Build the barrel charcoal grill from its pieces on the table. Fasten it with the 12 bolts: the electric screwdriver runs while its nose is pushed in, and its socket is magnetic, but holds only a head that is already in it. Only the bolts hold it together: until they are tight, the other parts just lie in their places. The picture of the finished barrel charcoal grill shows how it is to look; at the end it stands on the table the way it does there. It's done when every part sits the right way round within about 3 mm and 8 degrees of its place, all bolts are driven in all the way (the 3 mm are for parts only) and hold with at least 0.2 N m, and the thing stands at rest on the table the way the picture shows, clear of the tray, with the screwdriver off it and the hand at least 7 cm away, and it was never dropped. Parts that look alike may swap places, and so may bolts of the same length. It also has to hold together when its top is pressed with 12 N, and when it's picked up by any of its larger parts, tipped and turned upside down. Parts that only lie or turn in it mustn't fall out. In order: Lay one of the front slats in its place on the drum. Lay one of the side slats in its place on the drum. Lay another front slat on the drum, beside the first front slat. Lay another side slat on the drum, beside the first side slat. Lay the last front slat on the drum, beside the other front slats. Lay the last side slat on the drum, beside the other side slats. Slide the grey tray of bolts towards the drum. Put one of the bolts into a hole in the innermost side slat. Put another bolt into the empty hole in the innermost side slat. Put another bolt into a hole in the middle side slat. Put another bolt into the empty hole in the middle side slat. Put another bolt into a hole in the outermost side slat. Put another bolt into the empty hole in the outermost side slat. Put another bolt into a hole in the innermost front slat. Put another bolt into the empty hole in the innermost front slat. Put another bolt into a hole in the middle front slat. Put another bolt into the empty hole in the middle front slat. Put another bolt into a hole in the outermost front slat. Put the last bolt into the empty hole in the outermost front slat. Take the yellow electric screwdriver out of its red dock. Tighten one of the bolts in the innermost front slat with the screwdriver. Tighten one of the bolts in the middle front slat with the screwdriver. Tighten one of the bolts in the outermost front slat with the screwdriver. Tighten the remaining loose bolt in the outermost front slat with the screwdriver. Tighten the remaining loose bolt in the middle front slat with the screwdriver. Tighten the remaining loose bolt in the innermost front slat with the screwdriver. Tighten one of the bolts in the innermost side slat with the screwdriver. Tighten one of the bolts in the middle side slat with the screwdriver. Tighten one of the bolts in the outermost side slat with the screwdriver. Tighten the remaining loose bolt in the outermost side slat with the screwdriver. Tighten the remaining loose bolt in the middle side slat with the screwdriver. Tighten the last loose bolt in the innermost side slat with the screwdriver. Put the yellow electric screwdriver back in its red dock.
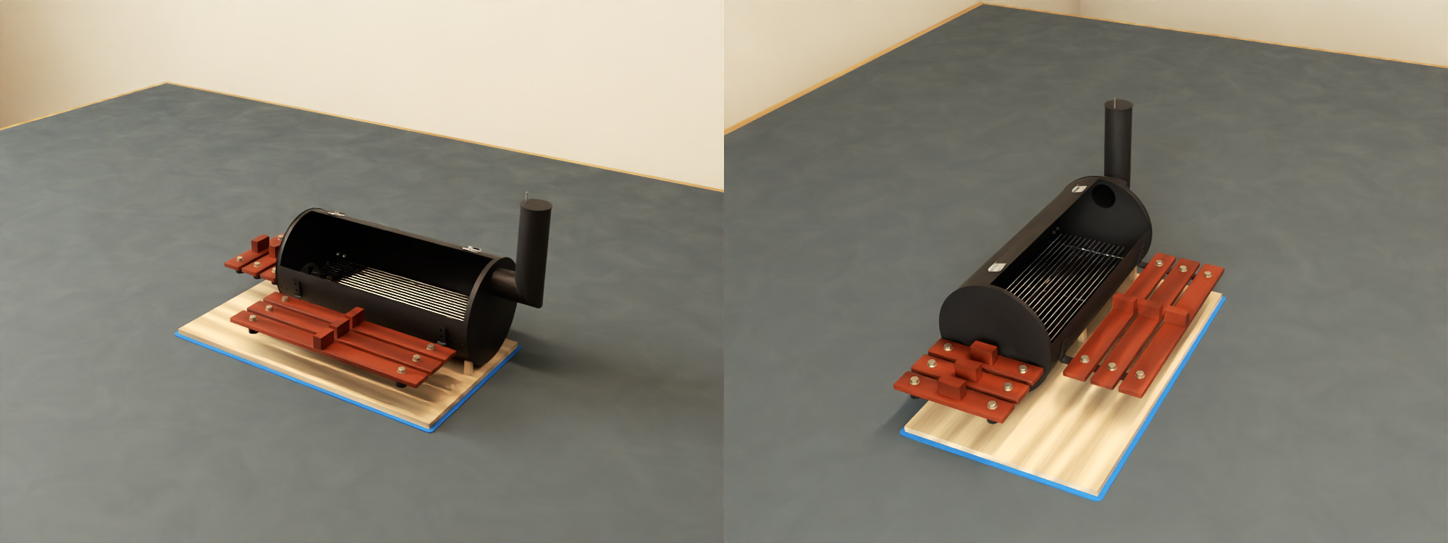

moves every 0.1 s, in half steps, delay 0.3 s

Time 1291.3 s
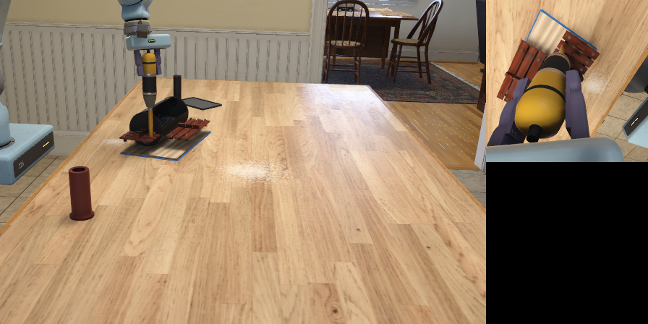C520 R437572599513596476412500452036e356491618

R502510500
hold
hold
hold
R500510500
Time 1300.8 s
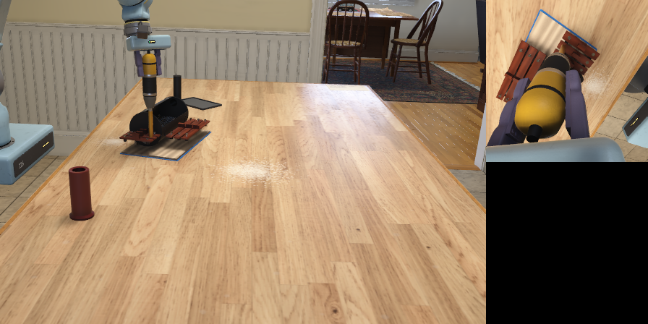C520 R438573599513596476412500452036e357491618

hold
hold
hold
hold
R500510500
R500506500
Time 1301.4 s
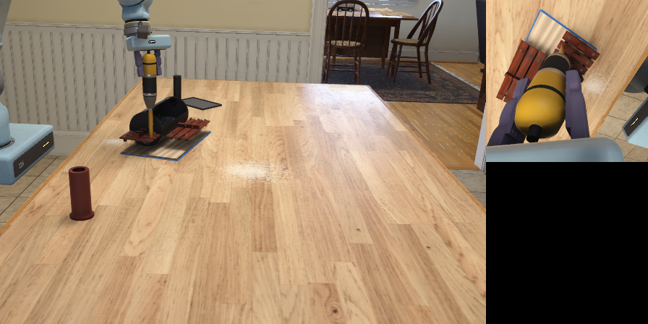C520 R438573599513596476412500452036e357491618

R500498500
R502488500
R502478504
R502464510
R503458520
R505460526502500500500
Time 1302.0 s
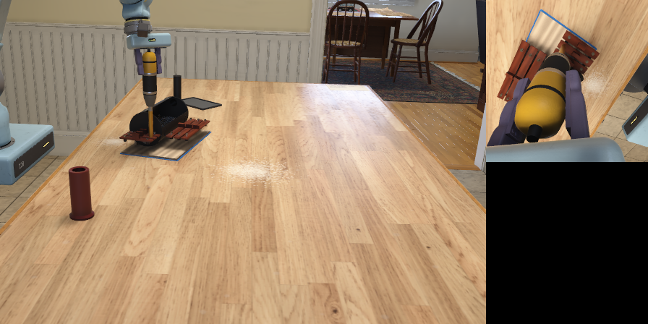C520 R438571599512596476412499452036e356491618

R505470524
R505480518
R502492510
hold
hold
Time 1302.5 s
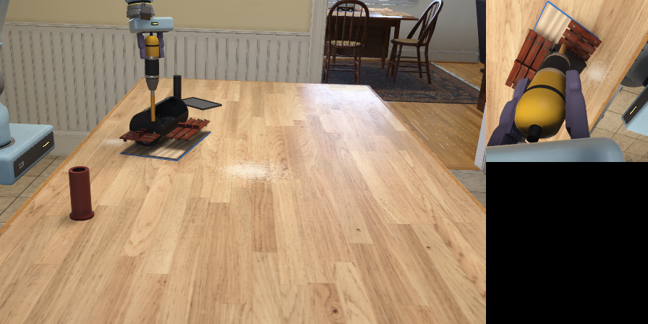C520 R439562605512596477412500452036e354490620

R500498502
hold
R500498500
hold
hold
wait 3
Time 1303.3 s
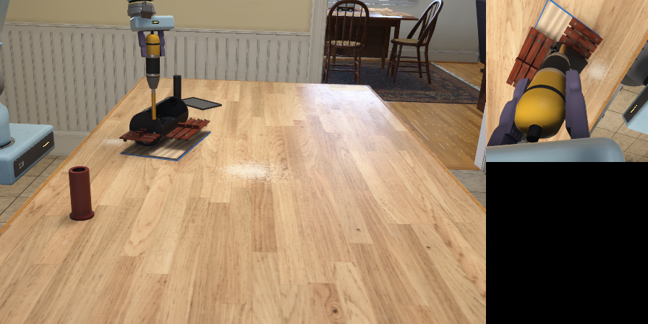C520 R439562605512596477412500452036e354490620

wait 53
R500506502498500500500
R502524504494500500500
R504540508492500500500
R502538508494500502500
R500518504496500500500
hold
hold
hold
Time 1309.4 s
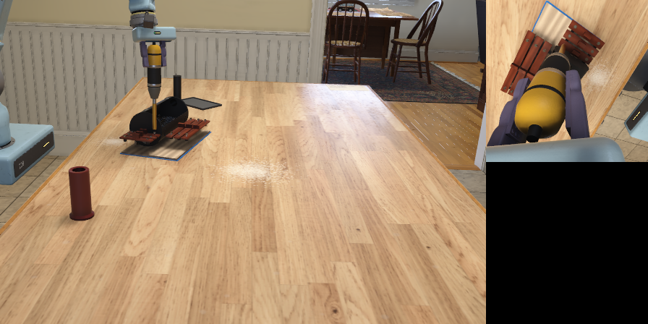C520 R440569606511595472412497453036e358491621

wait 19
R500500500
R500506500
R500510500
R500512500
R500514500
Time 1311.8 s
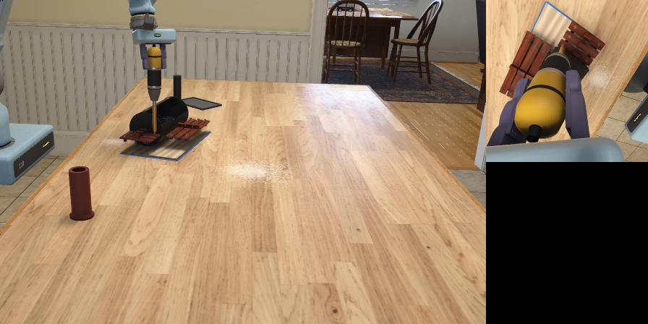C520 R440570607512595471412497453036e358491621

hold
hold
hold
R500508500
R500510500
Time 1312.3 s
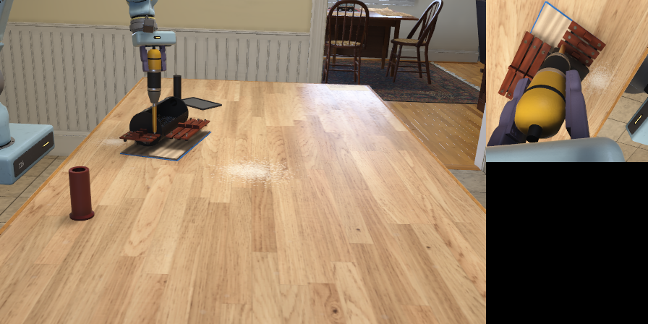C520 R440571607512595471412496453036e358491621

hold
R500510496502500500500
R500510496504500500500
R500510496
R500510496502500500500
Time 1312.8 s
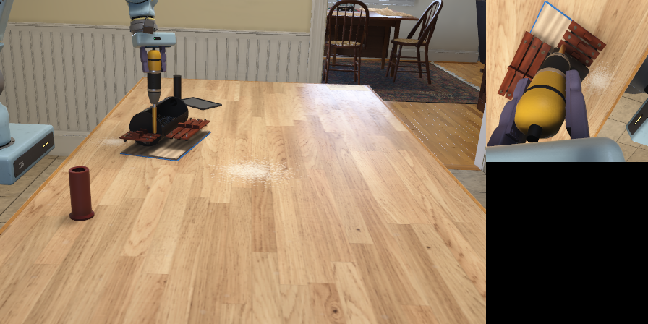C520 R440571607512595471412497453036e358491621

R500512496504500500500
R500512496
R502512496
R502512496502500500500
R500512494504500500500
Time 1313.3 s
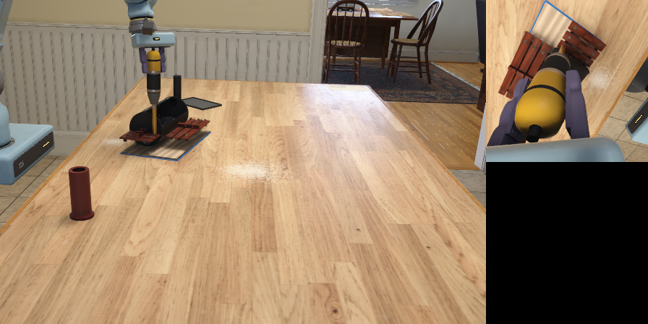C520 R439572605513596474412499452036e358491620

hold
hold
hold
hold
R502512498
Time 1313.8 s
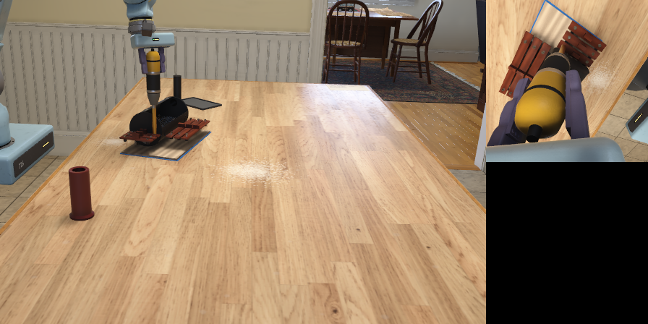C520 R439572605513596476412500452036e358491620

hold
hold
hold
hold
hold
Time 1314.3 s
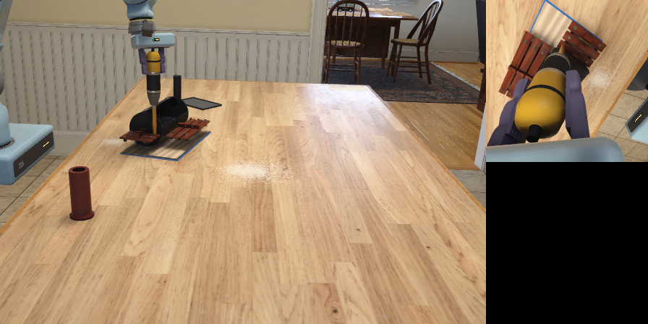C520 R439572604513596476412500452036e358491619

hold
R500512498
hold
hold
R502512500
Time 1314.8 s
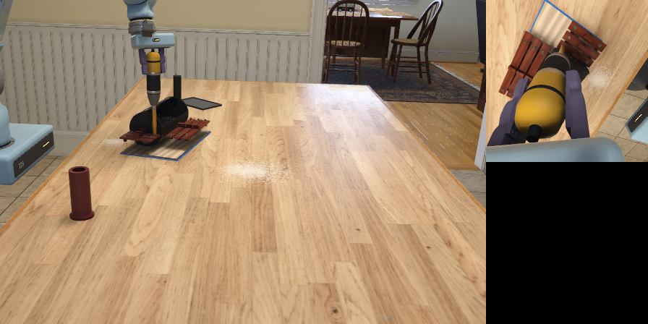C520 R439572604513596476412500452036e358491619

hold
hold
R500512498
hold
hold
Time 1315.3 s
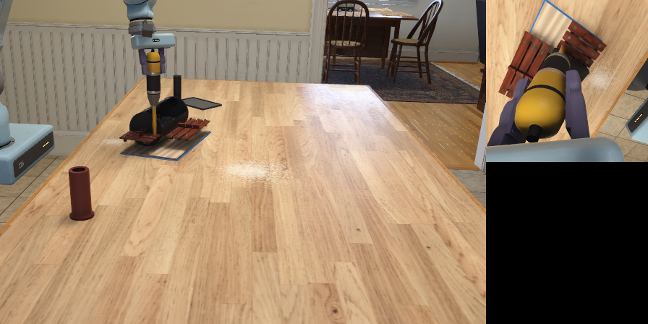C520 R439572605513596476412499452036e358491619

hold
R502512500
hold
hold
R500512498
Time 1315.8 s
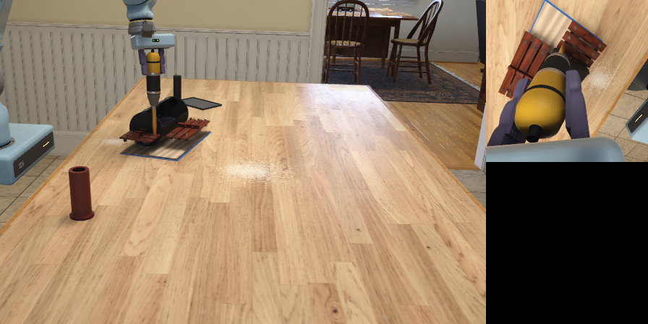C520 R439573604513596476412500452036e358491619

hold
hold
hold
hold
hold
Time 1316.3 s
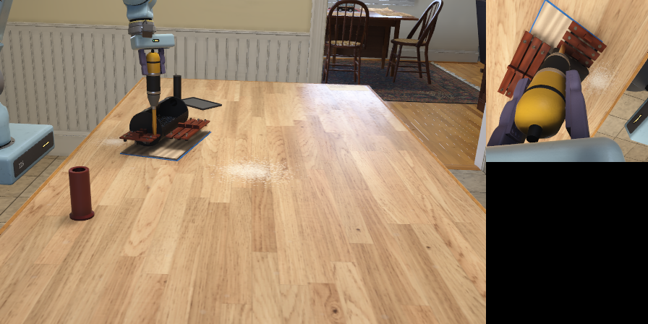C520 R439573604513596476412500452036e358491619

hold
hold
hold
hold
hold
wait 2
